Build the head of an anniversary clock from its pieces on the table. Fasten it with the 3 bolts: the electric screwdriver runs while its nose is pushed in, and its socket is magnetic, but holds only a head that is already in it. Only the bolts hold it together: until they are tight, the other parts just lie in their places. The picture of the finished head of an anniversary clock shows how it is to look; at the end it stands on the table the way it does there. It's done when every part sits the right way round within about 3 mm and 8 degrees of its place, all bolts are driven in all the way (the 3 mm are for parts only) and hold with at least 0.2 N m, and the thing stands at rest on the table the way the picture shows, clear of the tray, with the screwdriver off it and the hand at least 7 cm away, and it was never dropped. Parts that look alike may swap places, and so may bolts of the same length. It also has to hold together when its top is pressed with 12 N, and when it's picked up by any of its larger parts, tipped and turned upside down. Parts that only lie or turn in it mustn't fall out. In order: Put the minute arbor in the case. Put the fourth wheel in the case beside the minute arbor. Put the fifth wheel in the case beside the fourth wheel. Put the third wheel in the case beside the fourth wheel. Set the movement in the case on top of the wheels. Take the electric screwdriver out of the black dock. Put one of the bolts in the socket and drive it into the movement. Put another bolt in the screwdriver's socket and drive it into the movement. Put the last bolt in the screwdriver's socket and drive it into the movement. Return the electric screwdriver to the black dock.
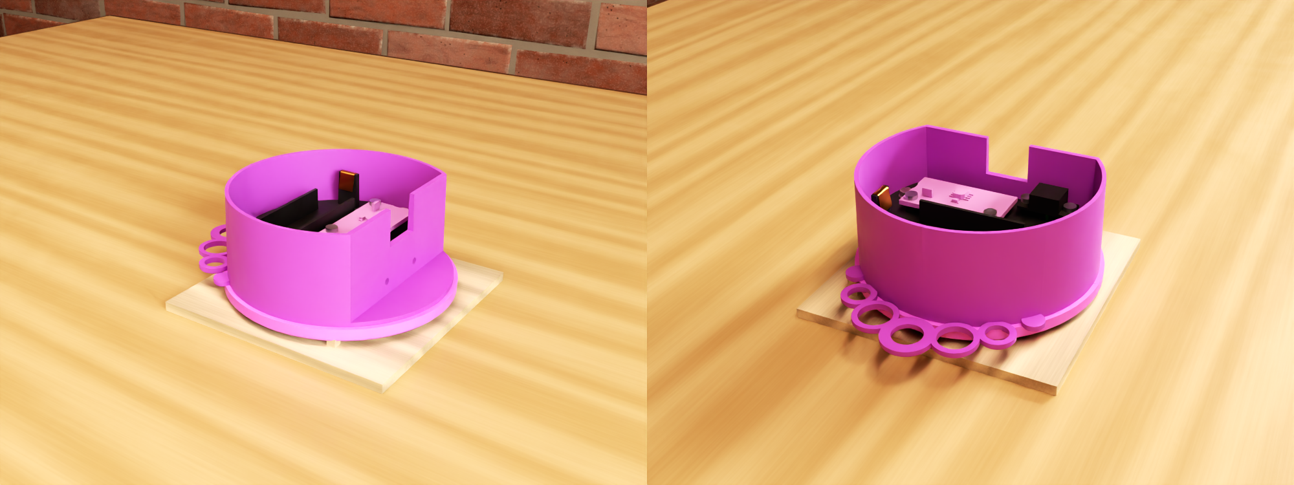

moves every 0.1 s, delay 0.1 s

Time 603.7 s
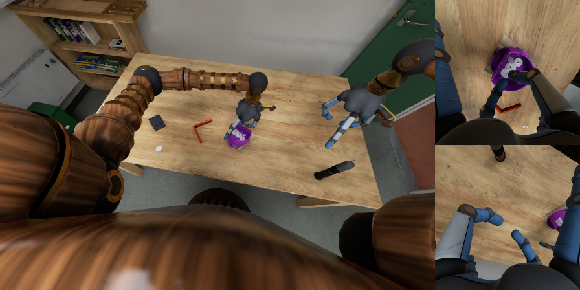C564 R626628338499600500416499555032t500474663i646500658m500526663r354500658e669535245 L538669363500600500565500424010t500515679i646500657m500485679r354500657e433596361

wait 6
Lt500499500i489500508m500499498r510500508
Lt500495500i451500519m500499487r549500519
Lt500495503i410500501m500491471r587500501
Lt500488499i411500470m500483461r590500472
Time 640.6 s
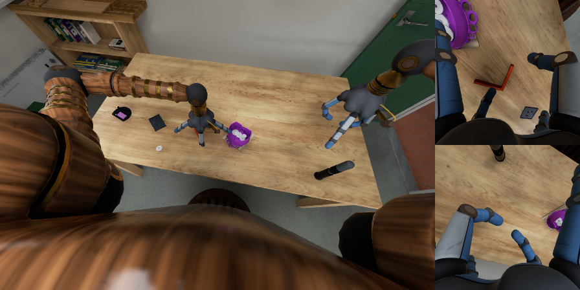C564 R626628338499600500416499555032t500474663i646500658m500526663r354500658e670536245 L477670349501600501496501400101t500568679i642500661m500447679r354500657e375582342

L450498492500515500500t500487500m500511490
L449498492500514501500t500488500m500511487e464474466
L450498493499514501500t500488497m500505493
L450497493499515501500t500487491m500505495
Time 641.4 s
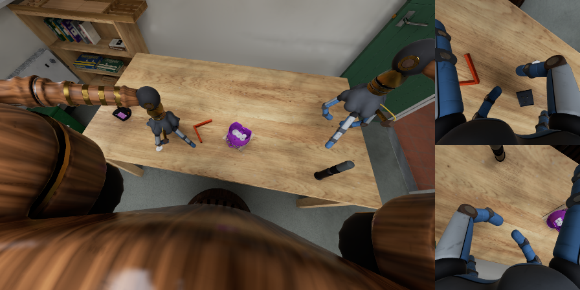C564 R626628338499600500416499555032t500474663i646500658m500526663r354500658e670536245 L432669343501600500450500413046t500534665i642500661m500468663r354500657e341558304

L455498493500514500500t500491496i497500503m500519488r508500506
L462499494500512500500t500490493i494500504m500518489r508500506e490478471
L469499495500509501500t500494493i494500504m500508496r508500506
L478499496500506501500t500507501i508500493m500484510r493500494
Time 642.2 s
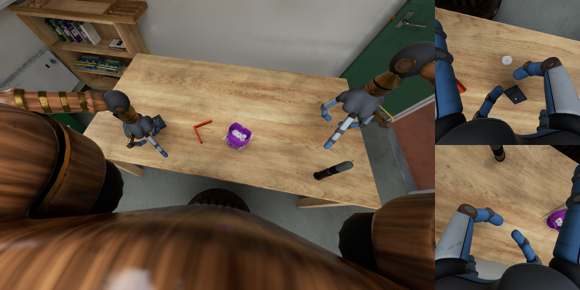C564 R626630338499600500416499555032t500474663i646500658m500526663r354500658e670536246 L409669340501600500430500428041t500531662i645500658m500470662r355500658e335548287

hold
hold
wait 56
L500501499
L500511499
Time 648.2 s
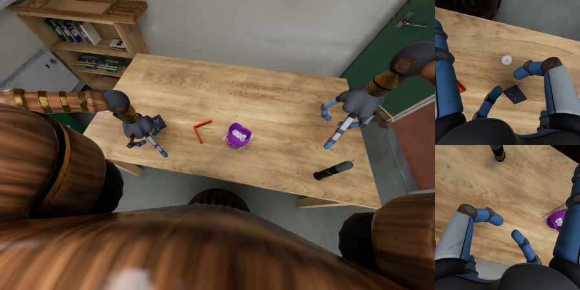C564 R626630338499600500416499555032t500474663i646500658m500526663r354500658e670536246 L409670340500600500430500428042t500531662i645500659m500469662r354500657e335548287

L501523499
L501533499500499500500
L501538499
L502536499
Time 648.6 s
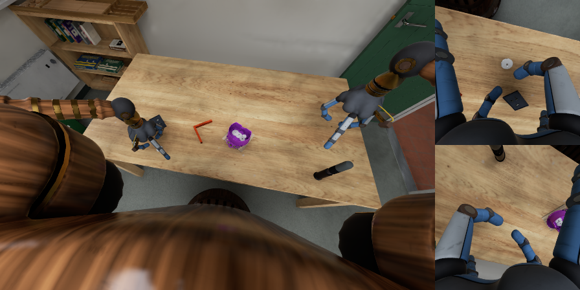C564 R626630338499600500416499555032t500474663i646500658m500526663r354500658e670536246 L409683340500600499431500428042t500531662i645500659m500469662r354500657e335560289

L502530499e504524509
L501518499
hold
L500499499
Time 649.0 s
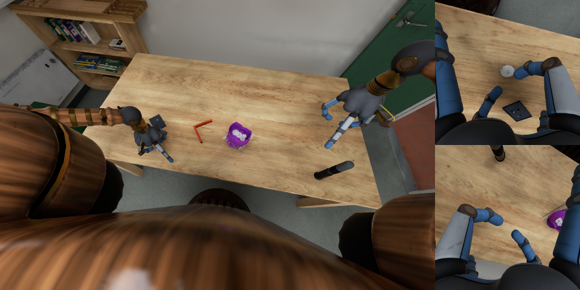C564 R626629338499600500416499555032t500474663i646500658m500526663r354500658e670536245 L410691340500600499431500428042t500531662i645500659m500469662r354500657e336565291

hold
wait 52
L500500499
L500502499500499500500
L499505499
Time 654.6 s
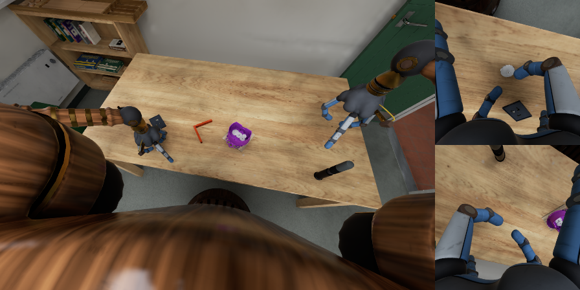C564 R626629338499600500416499555032t500474663i646500658m500526663r354500658e670536246 L410691340500600500431500428042t500531662i645500659m500469662r354500657e336566291

L499510499500498500500
L500513499500497500500
L501515499500497500500
L500515499500497500500
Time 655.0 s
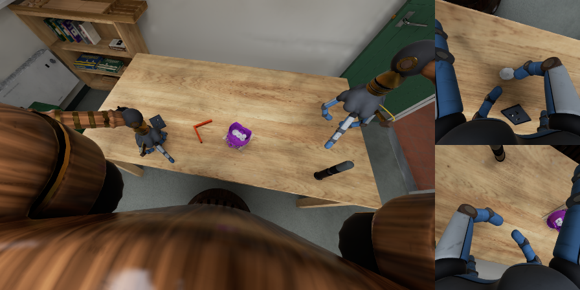C564 R626629338499600500416499555032t500474663i646500658m500526663r354500658e670536246 L410695340500600499433500426042t500531662i645500659m500469662r354500657e336569291

L500513499
L500510499501498501500
L500506499
L500504499
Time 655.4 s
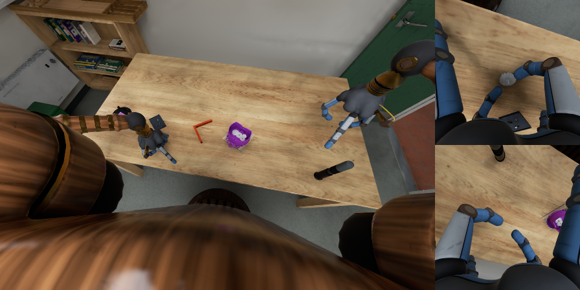C564 R626629338499600500416499555032t500474663i646500658m500526663r354500658e670536246 L410701340500600500436499423042t500531662i645500659m500469662r354500657e337575291

L500503499
hold
hold
hold
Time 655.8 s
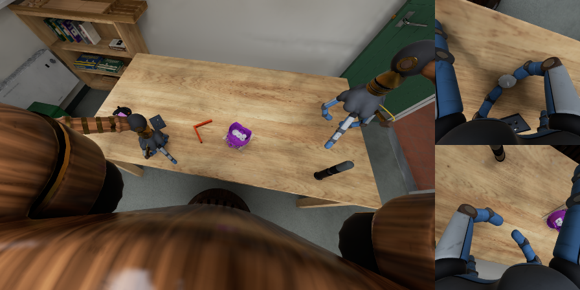C564 R626629338499600500416499555032t500474663i646500658m500526663r354500658e670536246 L410702340500600500436500423042t500531662i645500659m500469662r354500657e337576291

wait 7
L501499499
hold
hold
L500500500
hold
hold
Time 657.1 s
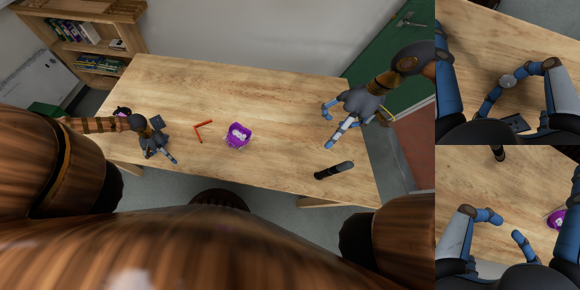C564 R626629338499600500416499555032t500474663i646500658m500526663r354500658e670536246 L410702340500600500436500423042t500531662i645500659m500469662r354500657e337576291

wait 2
Lt500498500m500502500
Lt500495500m500504500
Lm500505500
Lt500496500m500505500
Lt500499500m500505500
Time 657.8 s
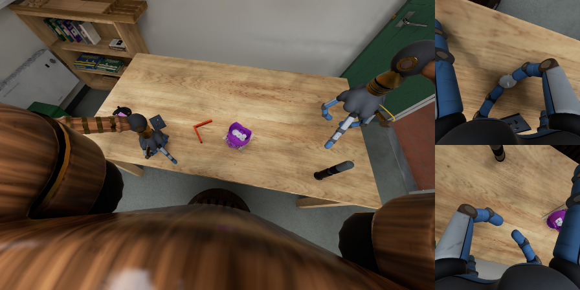C564 R626629338499600500416499555032t500474663i646500658m500526663r354500658e670536246 L410702340500600500436500423034t500527663i645500659m500473663r354500657e337576291

Lt500499499i500500499m500502498r502500502
Li498500501r503500503
Li498500502m500501498r504500504
Lr505500505
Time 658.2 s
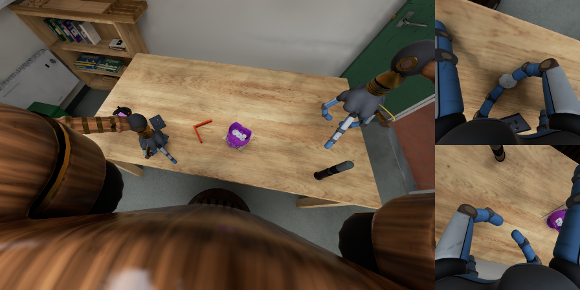C564 R626629338499600500416499555032t500474663i646500658m500526663r354500658e670536246 L410702340500600500436500423034t500527663i639500663m500473662r357500660e337576291

Li502500498r506500505
Lr503500502
hold
Li502500498r501500501
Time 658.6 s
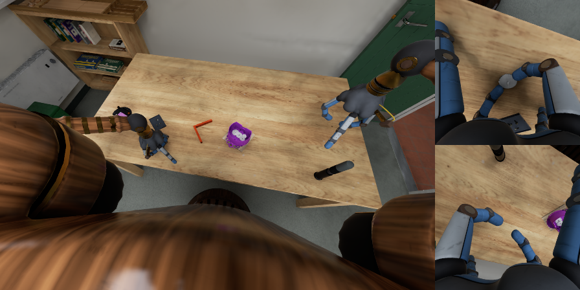C564 R626629338499600500416499555032t500474663i646500658m500526663r354500658e670536246 L410702340500600500436500423034t500527663i638500665m500473662r362500664e337576291

hold
hold
Lr500500499
Lr499500499
